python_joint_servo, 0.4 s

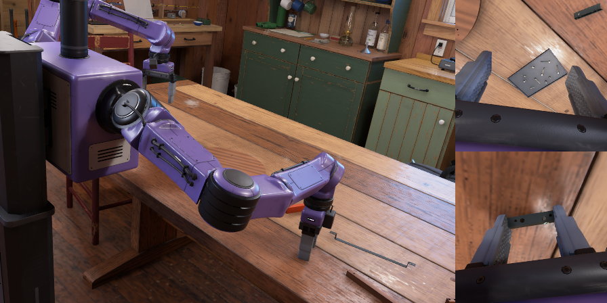R joints 138 104 34 105 -71 -102 107, 387 -517 12, 0 0 -100, 92 38 0, 55. L joints 138 47 45 110 -36 -90 103, 470 219 182, 0 0 -100, -50 87 0, 94. Torso joints 661. Base. Camera -475 -987 639, 69 62 -38, 70 -71 12
right.servo_j([2.411, 1.809, 0.587, 1.840, -1.234, -1.775, 1.862])
right.gripper.move(0.055)
left.servo_j([2.413, 0.813, 0.791, 1.922, -0.623, -1.562, 1.805])
left.gripper.move(0.094)
torso.move(0.661)
base.move(0.000, 0.000, 0.000)

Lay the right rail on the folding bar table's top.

right.servo_j([2.407, 1.813, 0.640, 1.852, -1.194, -1.840, 1.891])
right.gripper.move(0.045)
left.servo_j([2.387, 0.841, 0.810, 1.912, -0.604, -1.525, 1.763])
left.gripper.move(0.054)
